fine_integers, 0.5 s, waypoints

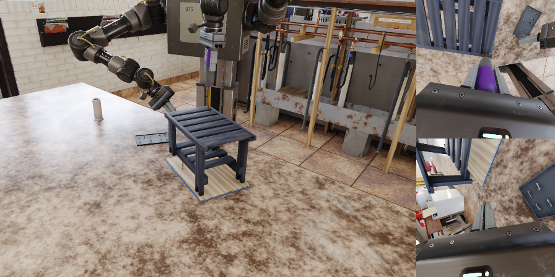R 352 -31 120, 14 76 -64, 15 -65 -74, 2. L 416 141 360, 3 -2 -100, -71 -70 0, 32. Base. Camera 1478 518 624, -85 -30 -44, -35 94 3
35220,-3092,11953,-22722,-1048,-2395,186,41590,14127,35993,28896,-12034,607,3239,0,0,0

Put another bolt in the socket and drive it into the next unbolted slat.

35784,-2786,15539,-18697,-7537,-7289,0,41675,14152,35509,28886,-12004,419,0,-9,-3,7
